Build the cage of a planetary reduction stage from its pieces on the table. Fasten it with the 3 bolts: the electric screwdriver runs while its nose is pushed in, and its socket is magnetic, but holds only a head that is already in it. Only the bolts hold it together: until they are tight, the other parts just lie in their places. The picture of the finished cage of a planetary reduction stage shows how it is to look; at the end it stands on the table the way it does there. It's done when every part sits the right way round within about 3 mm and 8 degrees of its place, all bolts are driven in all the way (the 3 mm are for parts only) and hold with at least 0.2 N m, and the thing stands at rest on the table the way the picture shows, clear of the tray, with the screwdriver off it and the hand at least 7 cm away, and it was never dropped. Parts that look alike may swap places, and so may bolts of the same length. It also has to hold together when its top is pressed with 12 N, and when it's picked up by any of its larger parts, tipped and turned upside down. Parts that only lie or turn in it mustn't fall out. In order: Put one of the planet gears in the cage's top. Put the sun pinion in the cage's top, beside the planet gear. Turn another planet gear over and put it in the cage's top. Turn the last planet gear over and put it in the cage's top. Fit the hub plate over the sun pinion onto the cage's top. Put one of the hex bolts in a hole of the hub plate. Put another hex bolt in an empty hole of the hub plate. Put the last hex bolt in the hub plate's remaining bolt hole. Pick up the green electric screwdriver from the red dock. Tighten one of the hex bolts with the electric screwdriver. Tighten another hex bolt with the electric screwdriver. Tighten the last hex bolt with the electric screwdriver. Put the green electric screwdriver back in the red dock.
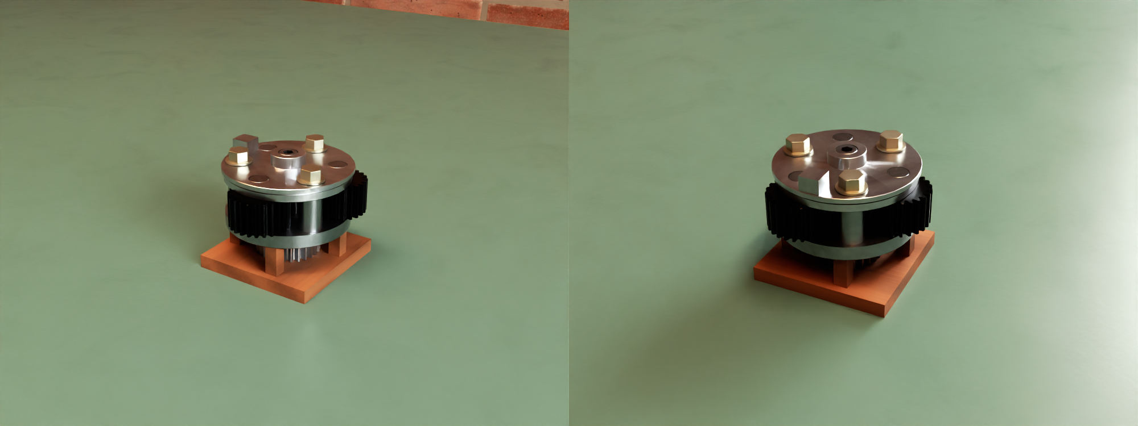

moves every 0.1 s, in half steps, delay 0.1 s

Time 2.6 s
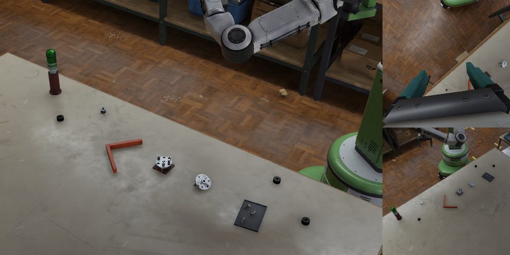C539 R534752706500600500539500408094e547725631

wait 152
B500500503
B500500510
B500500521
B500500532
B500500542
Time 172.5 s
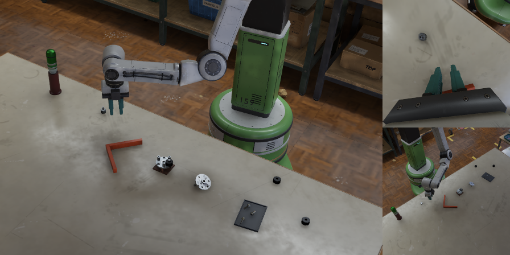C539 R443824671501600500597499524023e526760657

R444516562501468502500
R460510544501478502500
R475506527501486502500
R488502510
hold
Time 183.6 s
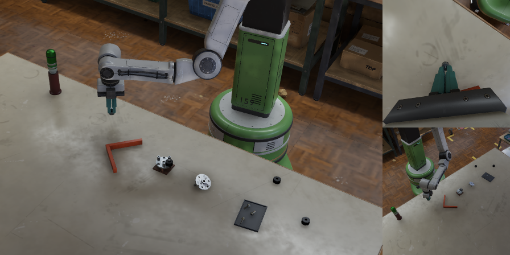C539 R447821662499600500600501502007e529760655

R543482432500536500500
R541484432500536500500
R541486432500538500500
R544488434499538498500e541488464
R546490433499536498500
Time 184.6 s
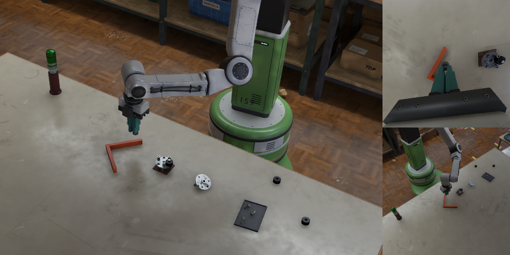C539 R468816629499600500581501442007e552755638

R544498434500536500500
R544498434502536499500
R542498434502536499500
R541498437500536500500
R534504447500530500500
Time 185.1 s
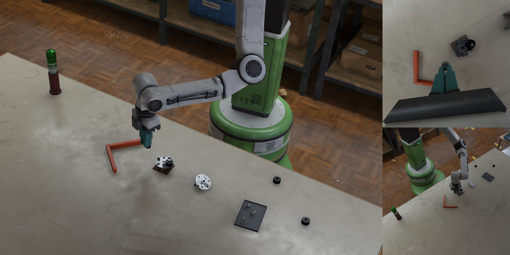C539 R481816610500600501556501417007e560749631

R526510458500524500500
R516510472500516500500
R510508484498508501500e506492492
R504506494
R502502499
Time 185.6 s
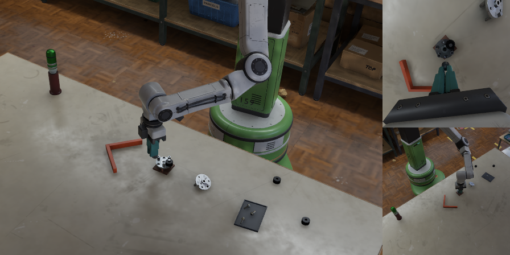C539 R484818605500600500547500412007e563746629

hold
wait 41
R506500504
R513502508
R523504512
R526508515502498499500
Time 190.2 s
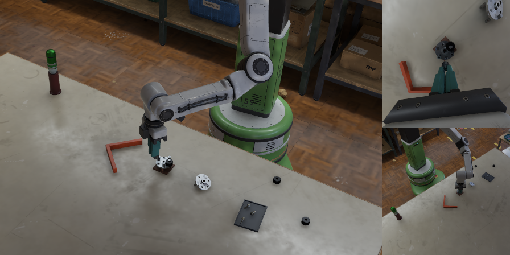C539 R486819606499600500547500412007e565747630

R526516515
R518520511
R511522507
R505522503
R503516501
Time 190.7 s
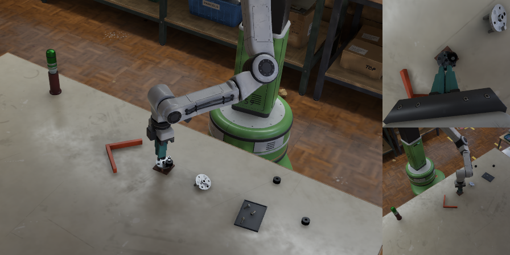C539 R491824609500600501548501412007e568750633

R500510500
R500504500
hold
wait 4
R500502500
R498504501497500499500
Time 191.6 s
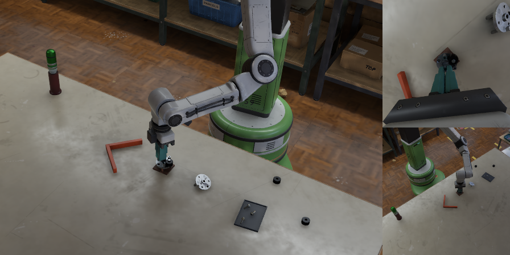C539 R491825609500600501548501412007e568750634

R498504501
R500502500
R500504500
R500506500
R500506500
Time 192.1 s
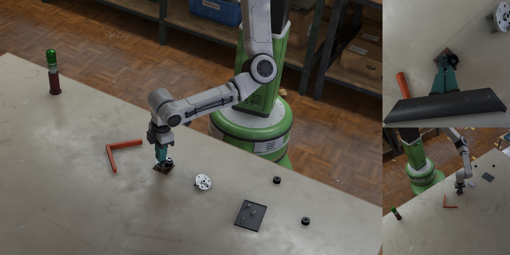C539 R491827608500600500548500412007e568751634

R500500500
hold
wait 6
R501498502501498502500
R502498499
R504498499
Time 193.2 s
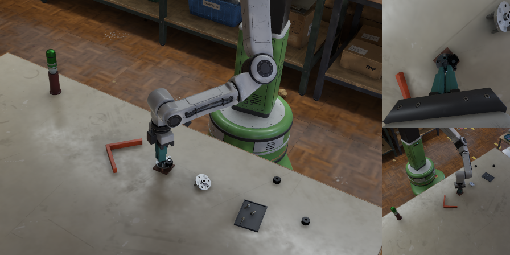C539 R491826609500600500549500413007e568751634

R503500497
R503500497
R501500497500506500500
R502500499499512498500
R500500500499516498500
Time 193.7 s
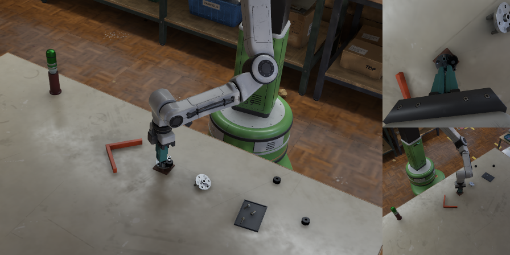C539 R491826608499600500546501411007e568750634

R501500502500514500500
R500500500500510500500
hold
hold
hold
